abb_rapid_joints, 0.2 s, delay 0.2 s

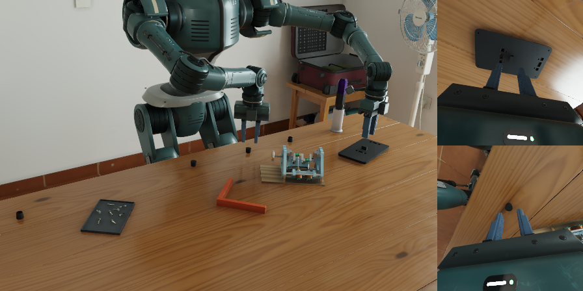R joints 73 4 -106 108 -112 80 -31, 269 50 53, 0 -1 -100, 64 77 0, 30. L joints 75 65 -94 88 -96 72 -141, 463 398 76, 0 0 -100, -24 97 0, 34. Torso joints 403. Base. Camera 1435 -905 688, -74 53 -40, 57 82 4
T_ROB_R: MoveAbsJ [72.9,4.2,-105.9,108.5,-112.2,80.1,-31.4], vmax, fine, tool0;
T_ROB_R: g_MoveTo 29.8;
T_ROB_L: MoveAbsJ [74.8,64.6,-93.8,88.2,-96.1,72.2,-141.2], vmax, fine, tool0;
T_ROB_L: g_MoveTo 33.9;
Set_torso [402.7];
Set_base [0.0,0.0,0.0];

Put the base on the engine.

T_ROB_R: MoveAbsJ [72.3,3.9,-106.5,108.0,-112.9,79.7,-31.2], vmax, fine, tool0;
T_ROB_L: MoveAbsJ [74.2,64.5,-94.0,88.2,-96.4,71.5,-141.1], vmax, fine, tool0;
Set_base [-0.1,0.2,0.0];
